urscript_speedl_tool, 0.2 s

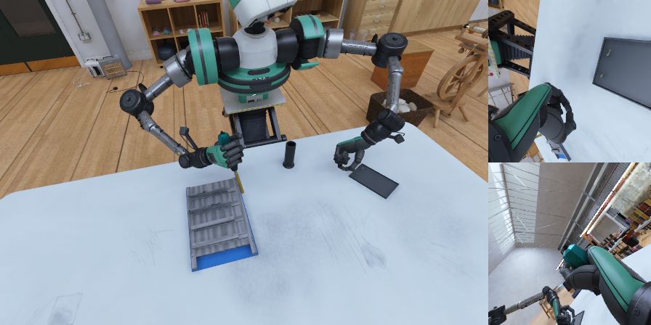R -15 446 540, 93 -20 32, 20 -45 -87, 0, tips 36 64 103, 20 36 71, 6 35 72, -9 30 69, -21 28 68. L 325 628 560, -40 69 -61, 41 -47 -79, 0, tips 18 -40 106, 19 -53 108, 6 -43 70, -10 -41 62, -21 -39 56. Base. Camera 694, -4 71 70, 100 5 0

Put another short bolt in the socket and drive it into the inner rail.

speedl(in_tool([0.020, -0.079, 0.112, 0.34, 0.28, -0.34]), a=5) # right
rq_move(255) # right
set_thumb([0.000, 0.000, 0.000]) # right
set_index([0.000, 0.000, 0.000]) # right
set_middle([0.000, 0.000, 0.000]) # right
set_ring([0.000, 0.000, 0.000]) # right
set_little([0.000, 0.000, 0.000]) # right
speedl(in_tool([-0.081, -0.010, 0.037, -0.44, -0.47, 0.14]), a=5) # left
rq_move(255) # left
set_thumb([0.000, 0.000, 0.000]) # left
set_index([-0.001, 0.005, -0.003]) # left
set_middle([0.000, 0.000, 0.000]) # left
set_ring([0.000, 0.000, 0.000]) # left
set_little([0.000, 0.000, 0.000]) # left
set_base([0.000, 0.000, 0.00])
